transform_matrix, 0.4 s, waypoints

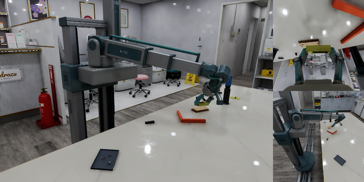R 572 332 84, -50 26 -82, -46 -89 0, 67. Base. Camera 1033 -630 425, -70 66 -27, 69 73 0
matrix: 0.732 -0.463 -0.500 0.572 -0.381 -0.886 0.263 0.332 -0.565 -0.002 -0.825 0.084; gripper: 0.067
base: 0.000 0.000 0.000

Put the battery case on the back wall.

matrix: 0.650 -0.369 -0.664 0.573 -0.258 -0.930 0.263 0.386 -0.715 0.000 -0.699 0.079; gripper: 0.058
